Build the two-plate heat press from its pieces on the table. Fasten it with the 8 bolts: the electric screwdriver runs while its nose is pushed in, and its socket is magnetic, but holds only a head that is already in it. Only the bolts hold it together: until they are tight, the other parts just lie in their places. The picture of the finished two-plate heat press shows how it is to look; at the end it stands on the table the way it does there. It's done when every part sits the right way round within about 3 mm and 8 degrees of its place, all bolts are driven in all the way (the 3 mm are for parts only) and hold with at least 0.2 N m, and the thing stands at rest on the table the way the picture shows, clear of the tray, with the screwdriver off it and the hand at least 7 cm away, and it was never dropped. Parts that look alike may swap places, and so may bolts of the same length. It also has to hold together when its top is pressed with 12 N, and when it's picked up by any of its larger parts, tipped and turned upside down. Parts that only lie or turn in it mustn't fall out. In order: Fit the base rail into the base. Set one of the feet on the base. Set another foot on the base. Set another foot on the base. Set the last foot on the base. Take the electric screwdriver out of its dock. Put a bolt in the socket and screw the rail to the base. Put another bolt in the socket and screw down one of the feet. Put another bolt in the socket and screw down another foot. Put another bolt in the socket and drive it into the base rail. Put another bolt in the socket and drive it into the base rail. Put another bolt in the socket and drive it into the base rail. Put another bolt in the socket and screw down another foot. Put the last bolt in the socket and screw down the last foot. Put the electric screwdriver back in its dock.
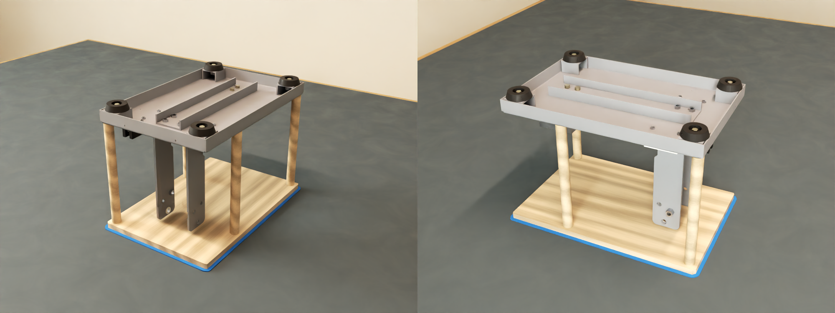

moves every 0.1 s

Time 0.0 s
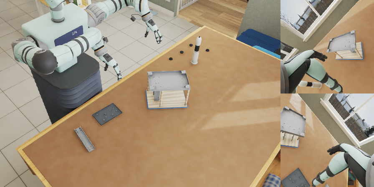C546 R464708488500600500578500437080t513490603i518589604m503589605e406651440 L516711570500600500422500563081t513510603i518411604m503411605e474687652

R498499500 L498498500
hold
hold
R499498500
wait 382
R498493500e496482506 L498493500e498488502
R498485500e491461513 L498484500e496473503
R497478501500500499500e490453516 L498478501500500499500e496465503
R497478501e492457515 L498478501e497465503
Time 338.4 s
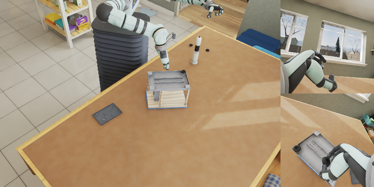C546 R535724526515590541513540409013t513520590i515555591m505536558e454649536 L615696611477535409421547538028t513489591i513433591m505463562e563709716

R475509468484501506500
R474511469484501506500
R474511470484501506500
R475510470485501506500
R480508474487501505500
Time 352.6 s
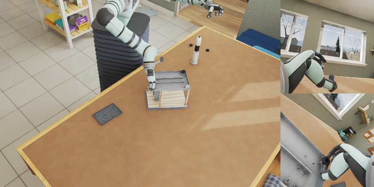C546 R515744499502600494506494400015t514519590i514557591m505536558e454656534 L615696611477535409420547538028t513489591i513433591m505463562e563709716

Rt499493500i499507500m500500502
Rt500496500m500500503
hold
Rm500500502
hold
Rm500500501
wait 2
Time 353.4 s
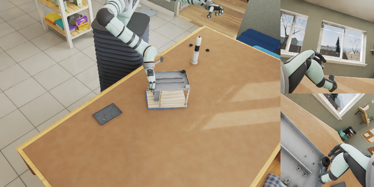C546 R515744499502600494506494400024t514514590i513564591m505536562e454656534 L615696611477535409421547538028t513489591i513433591m505463562e563709716

R499496501
R499492501
R499485501
R497478501502500501500
R495475501503500501500
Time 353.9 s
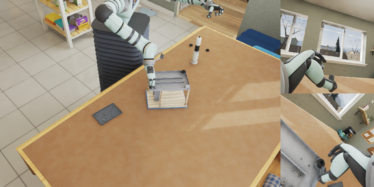C546 R514737499501600495506495400024t514514590i513564591m505536562e453651535 L615696611477535409421547538028t513489591i513433591m505463562e563709716

R494474501503500500500
R495477501503500500500
R496483502503500501500
R497489502
R499495501501500500500
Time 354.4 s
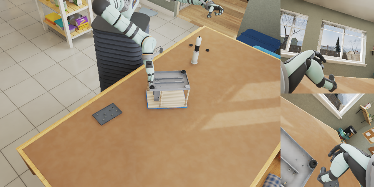C546 R512729499500600500506500400024t514514590i513564591m505536562e450644539 L615696611477535409421547538028t513489591i513433591m505463562e563709716

hold
R499498501
hold
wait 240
L499499502
L498503505502500500500
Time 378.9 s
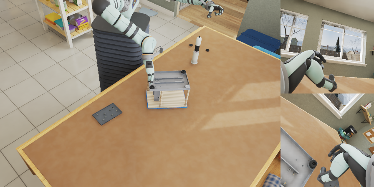C546 R512729499500600500506500400024t514514590i513564591m505536562e450644539 L615696611477535409421547538028t513489591i513433591m505463562e563709716

L496508510505500499500
L494517519510500497500
L491525526515500496500t500498500i500502500
L490530529517500496500t500497500
L489533529518501496500t500494499i500506499m500500498
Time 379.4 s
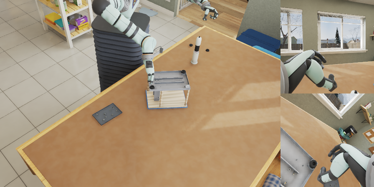C546 R512729499500600500506500400024t514514590i513564591m505536562e450644539 L612708621480554418422542547026t513488591i513434591m505463562e564707730

L489534528519501495500t500499500i500501500m500500501
L490534527519500495500i500499500m500500501
L491536526518500496500
L491537525518501496500
L491538524519501495500
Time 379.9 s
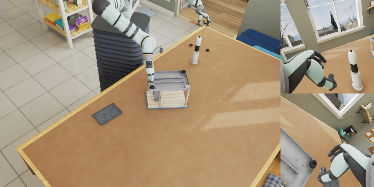C546 R512729499500600500506500400024t514514590i513564591m505536562e450644539 L607732638486582445426529561025t513486591i513434591m505463563e562706741

L491538524519500495500
L491538523519500496500
L492538523519500496500
L491538523518500495500
L491538523518500495500
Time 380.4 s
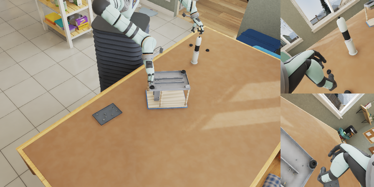C546 R512729499500600500506500400024t514514590i513564591m505536562e450644539 L602755651494597477428512568025t513487591i513434591m505463563e560708745

L491537522518500496500
L491534520517500496500
L493524515512500497500
L496514510507500498500
L498506505504500499500
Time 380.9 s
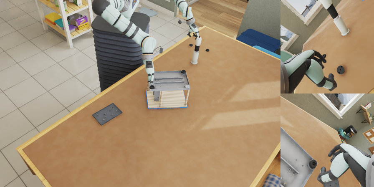C546 R512729499500600500506500400024t514514590i513564591m505536562e450644539 L599769660500600499428501570025t513487591i513434591m505463563e557712745

L499501502
L499499501
hold
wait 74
L499502500
L498508498i500501500
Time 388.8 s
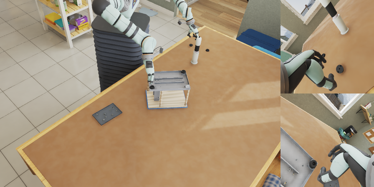C546 R512729499500600500506500400024t514514590i513564591m505536562e450644539 L599770660500600500428500570025t513487591i513434591m505463563e557712745

L496514496t500498500i500502500m500500499
L495519494t501496499i501505499m500500497
L497520495t501500500i500501500m500500499
L498517498t500501500i500499500m500500501
L498513500
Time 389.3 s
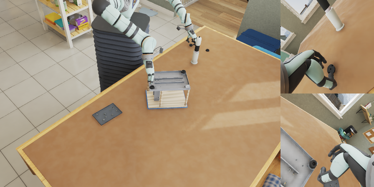C546 R512729499500600500506500400024t514514590i513564591m505536562e450644539 L598780657500600500428500570022t514485590i514437591m505463561e555718740

L499509501
L500507501
L499505500
L499502500
L499500501
Li500500501
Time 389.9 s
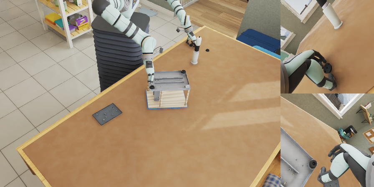C546 R512729499500600500506500400024t514514590i513564591m505536562e450644539 L598784657500600500428500570024t513486590i513435591m505463563e554720739

hold
Lt501500500
hold
Li500499501
hold
hold
hold
hold
hold
hold
hold
hold
Li499499502
hold
hold
hold
Li500498501
hold
hold
hold
hold
hold
hold
hold
Li499498500
hold
hold
Li499498501
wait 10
Li499498502
hold
hold
hold
hold
hold
hold
hold
Li499497501
hold
hold
hold
hold
L500501501
L501501501t500499500i500500501
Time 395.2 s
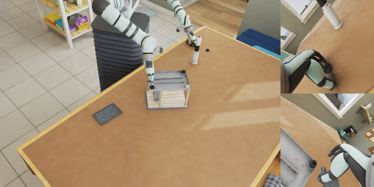C546 R512729499500600500506500400024t514514590i513564591m505536562e450644539 L598784657500600499428501570024t514486590i513435591m505463563e554720739

Lt500495500i500505500
Li501505500
L500501502i501505500
Li500505500
Li500504501
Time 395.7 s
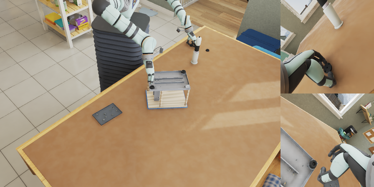C546 R513729499500600500506500400024t514514590i513564591m505536562e450644539 L598784656500600500428500570017t514481590i514441591m505463563e554720739

Lt500498500i500504501
Lt500501500i500500501
Lt500499499i500502499m500500499
Lt500497499i500504499m500500497
Lt501495498i501505498
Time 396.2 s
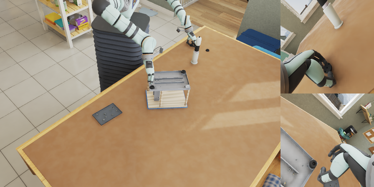C546 R512729499500600500506500400024t514514590i513564591m505536562e450644539 L598784657500600500428500570015t514481590i514443590m505463562e554720739

Lm500500497
Lt501494499i501506499m500500497
hold
Lm500500497
Lt500495499i501506499
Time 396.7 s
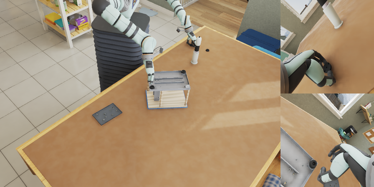C546 R512729499500600500506500400024t514514590i513564591m505536562e450644539 L598784657500600500428500570013t514479590i515444591m505463557e554720739

Lm500500497
hold
Lm500500498
L499499501t500496499i501505499m500499498
L499497501t500497499i500504499
L499494501t500498499
L499492501i500504499
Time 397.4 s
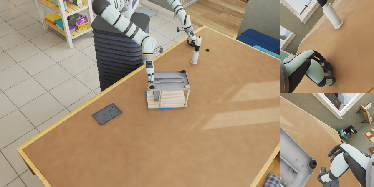C546 R513729499500600500506500400024t514514590i513564591m505536562e450644539 L598783657500600500428500570013t514478590i514443591m505462553e554719739

L499490501t500499499m500500501
L499488501m500501502
L500489501i501503499
Lm500501502
hold
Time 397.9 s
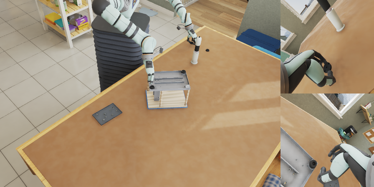C546 R512729499500600500506500400024t514514590i513564591m505536562e450644539 L598779657500600500428500570013t515479590i514443592m505463555e555718740

hold
L499498501m500500501
Lt499500500
Lm500500501
hold
hold
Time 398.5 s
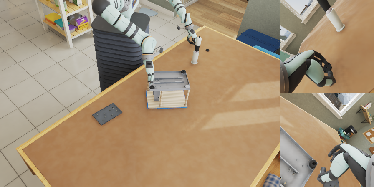C546 R512729499500600500506500400024t514514590i513564591m505536562e450644539 L598779657500600500428500570013t514479591i515443592m505463557e555718740

hold
Li500503499
hold
hold
hold
Lt500499500
